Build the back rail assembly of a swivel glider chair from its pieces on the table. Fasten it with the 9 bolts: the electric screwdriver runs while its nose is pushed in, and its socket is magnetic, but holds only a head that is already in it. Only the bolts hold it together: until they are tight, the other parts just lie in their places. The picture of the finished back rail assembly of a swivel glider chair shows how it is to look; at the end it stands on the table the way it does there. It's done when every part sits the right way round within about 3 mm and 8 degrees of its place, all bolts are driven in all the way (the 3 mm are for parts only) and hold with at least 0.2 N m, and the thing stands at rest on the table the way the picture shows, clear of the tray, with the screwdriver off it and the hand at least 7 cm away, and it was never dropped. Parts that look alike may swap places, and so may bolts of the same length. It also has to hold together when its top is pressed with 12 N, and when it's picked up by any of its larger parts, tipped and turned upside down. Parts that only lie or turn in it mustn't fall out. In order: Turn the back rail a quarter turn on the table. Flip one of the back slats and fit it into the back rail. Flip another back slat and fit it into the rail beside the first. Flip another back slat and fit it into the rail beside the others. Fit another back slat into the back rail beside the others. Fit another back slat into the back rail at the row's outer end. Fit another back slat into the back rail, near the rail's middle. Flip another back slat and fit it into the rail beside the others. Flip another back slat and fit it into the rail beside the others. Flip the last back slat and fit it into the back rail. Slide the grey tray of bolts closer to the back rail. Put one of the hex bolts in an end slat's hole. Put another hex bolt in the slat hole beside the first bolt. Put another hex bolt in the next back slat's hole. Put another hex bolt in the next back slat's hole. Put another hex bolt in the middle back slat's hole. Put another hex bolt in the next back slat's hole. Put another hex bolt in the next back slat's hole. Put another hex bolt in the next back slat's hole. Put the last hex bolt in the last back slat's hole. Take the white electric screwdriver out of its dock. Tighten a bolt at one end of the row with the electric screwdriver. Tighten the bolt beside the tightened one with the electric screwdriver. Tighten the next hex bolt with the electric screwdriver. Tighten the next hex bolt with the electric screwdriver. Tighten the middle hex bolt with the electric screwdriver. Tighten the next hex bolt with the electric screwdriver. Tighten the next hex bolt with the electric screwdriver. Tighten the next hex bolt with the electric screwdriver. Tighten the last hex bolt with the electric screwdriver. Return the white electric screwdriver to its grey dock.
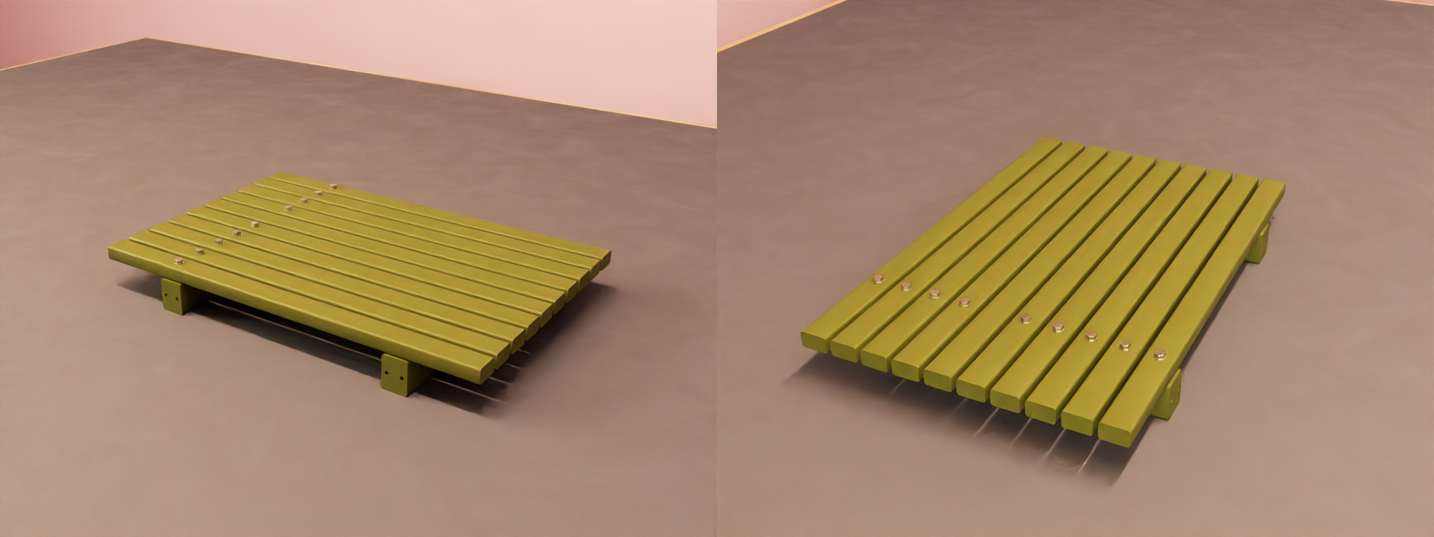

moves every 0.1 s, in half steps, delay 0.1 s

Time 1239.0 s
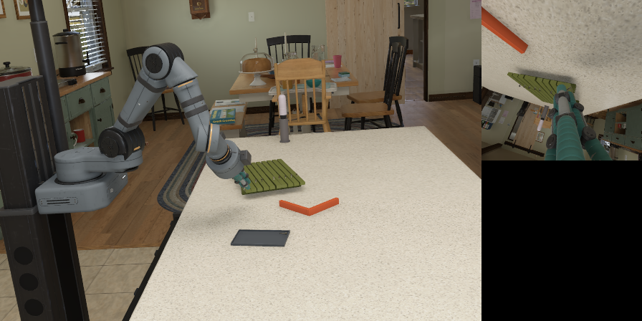C516 R495640673531561572450576458005e452543629

R523490599535486459500
R523494595533490460500
R520500587531494461500
R514510568525496468500
R507518547518498477500
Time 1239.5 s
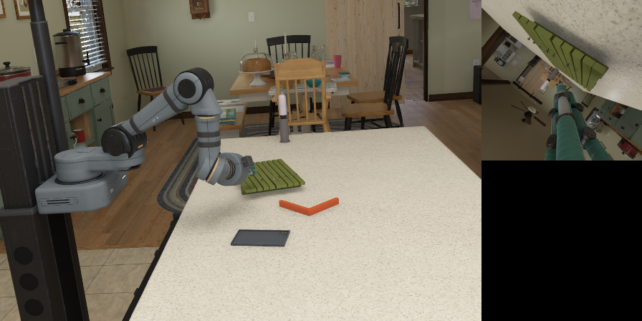C516 R500639699539524589486597480005e470565634

R505522526510500487500
R503520512504500494500
R499512503
hold
hold
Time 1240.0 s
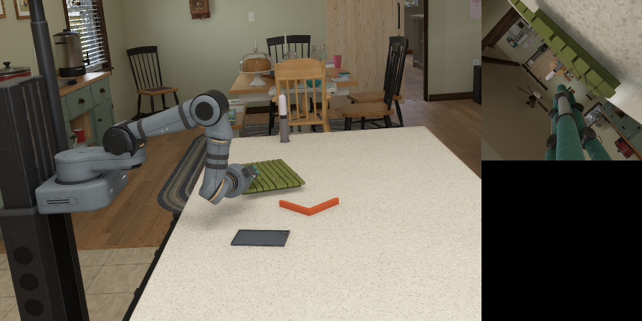C516 R501643704540514591495599487005e475574635

hold
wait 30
R498502501
R494504502
R491506504
R487510505
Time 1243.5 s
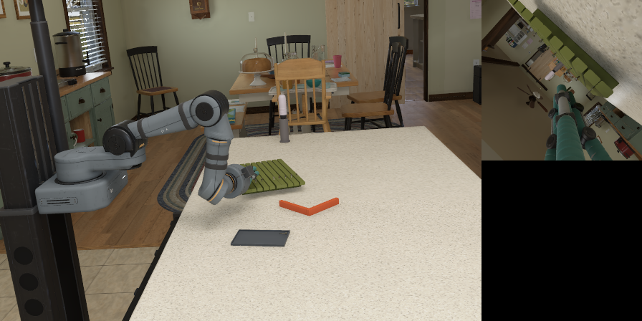C516 R500644704540514591495599487005e475575635

R484514509
R482516510
R486516508
R492514506
R496510502
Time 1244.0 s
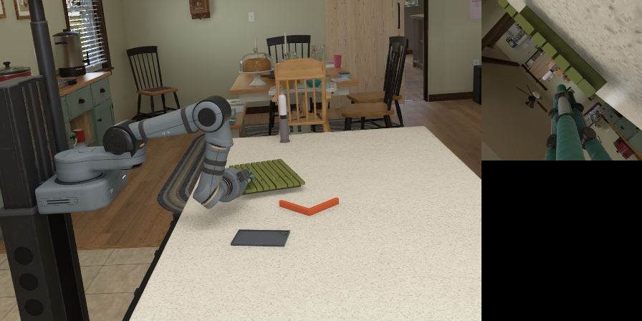C516 R496647706540514591494599487005e476579636

R500506500
hold
hold
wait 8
R500502500
R500504500
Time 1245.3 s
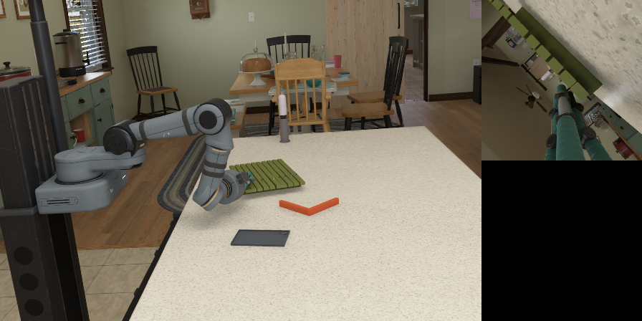C516 R496648706540514591494599487005e476580636

R500504500
hold
R500502500
R498504501
R500504500
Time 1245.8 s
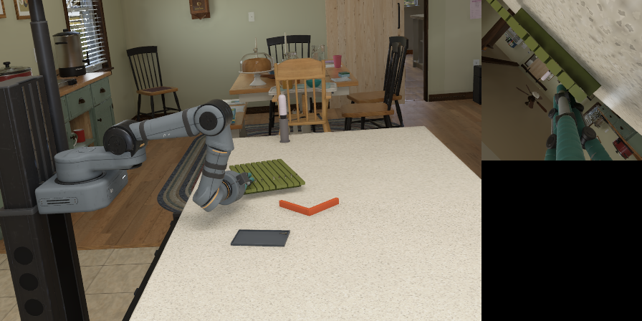C516 R496649706540514591494599487005e477581636

R500504500
R500504500
R500504500
hold
hold
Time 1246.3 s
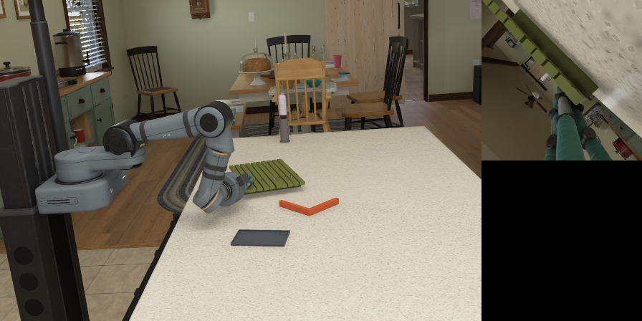C516 R496650706539514591494599487005e477582636

hold
hold
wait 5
R501498502
R501496502500500500514
R498498501500500500503
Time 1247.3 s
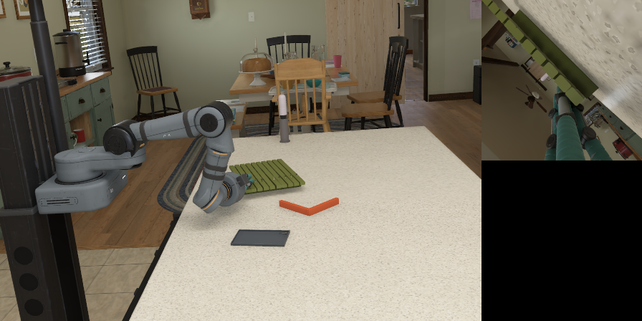C516 R496650706540514591494599487005e477582636

R498498501500500500505
hold
R502498499
R500498500
R500498500
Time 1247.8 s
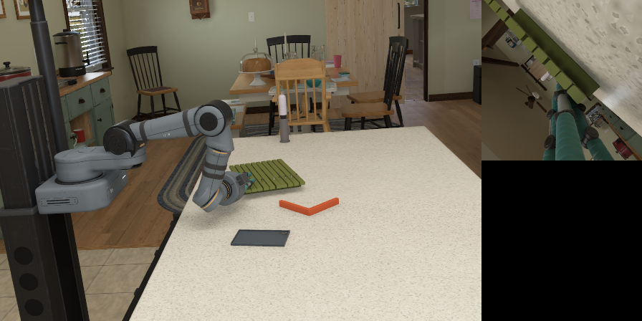C516 R496649706540514591494599487012e477581636

hold
hold
R500500500500500500504
hold
hold
R500500500500500500497
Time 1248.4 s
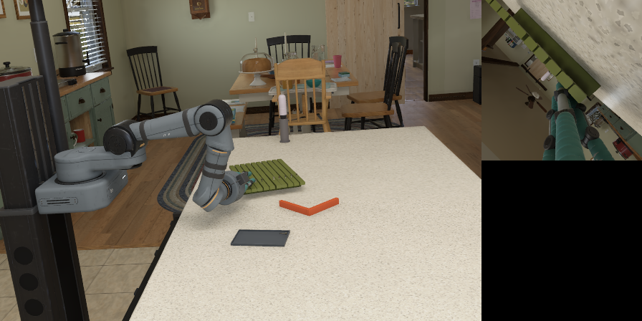C516 R496649706540514591494599487016e477581636

hold
hold
hold
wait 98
R500492500
R499482498501500502496
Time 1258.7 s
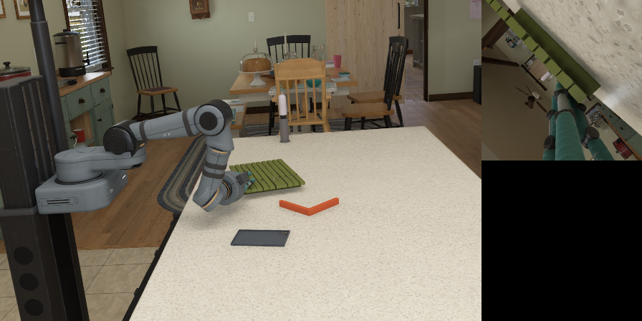C516 R496649706540514591494599487014e477580636

R501470491499500507500
R504458479495502515500
R507452465494504527500
R508454453494508537500
R508456442493510544500
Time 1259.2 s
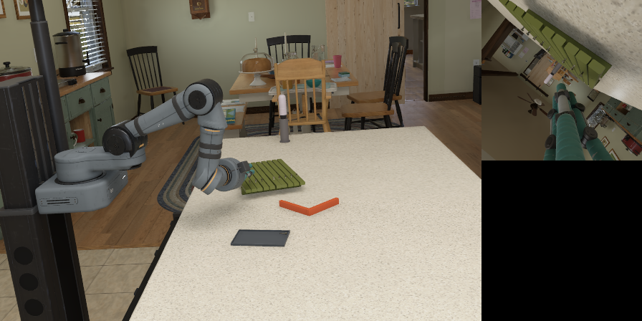C516 R497638699539526588475595483009e468560634

R510458437490512548500
R513460434489516550500
R515462433489518550500
R515462433488520549500
R513462434487524547500
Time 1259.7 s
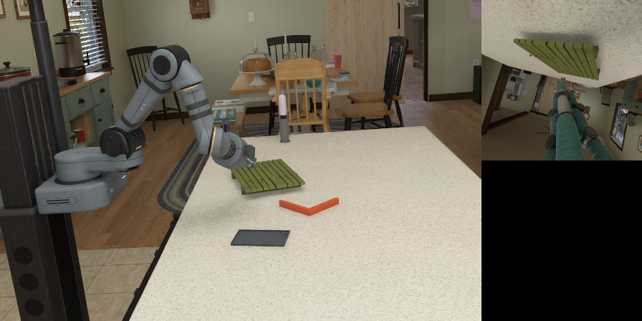C516 R500627681534552578433572481009e447538634

R511462434488526544500
R511464434488528544500
R511472430486530543500
R513482429485532541500
R513502429484534539500
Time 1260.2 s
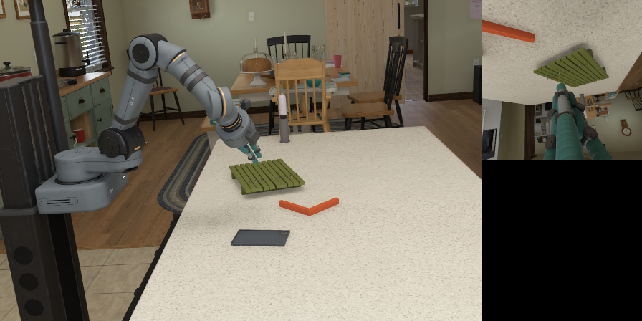C516 R504618661527574561407537496009e438532635

R511524430483536538500
R510540433483536538500
R510548433483538536500
R510552431481540532500
R508554431479540528500
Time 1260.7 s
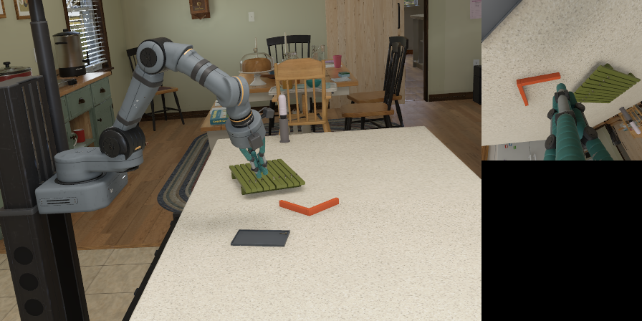C516 R507628642517590540404507526009e445536634

R508556431479540526500
R509556433477542527500
R510556433475544524500
R510556433474544522500
R506552439477540518500
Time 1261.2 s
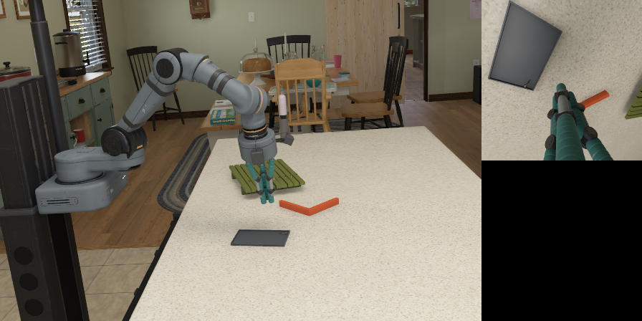C516 R510642622506599514421496562009e455545633

R506546447478534514500
R503536462482526510500
R501524476487518505500
R499516487493510503500
hold
